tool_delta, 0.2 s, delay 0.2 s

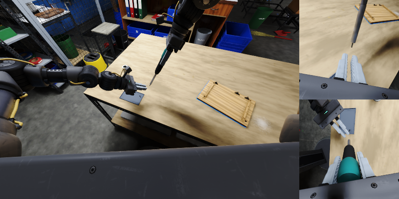R 64 304 422, -37 92 -12, 10 17 98, 36. L -33 468 391, 81 54 25, 30 0 -95, 9. Base. Camera 577, 0 84 54, 100 0 0

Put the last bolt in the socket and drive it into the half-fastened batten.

R495499497500501501465 L503502504499500500501 B500500490
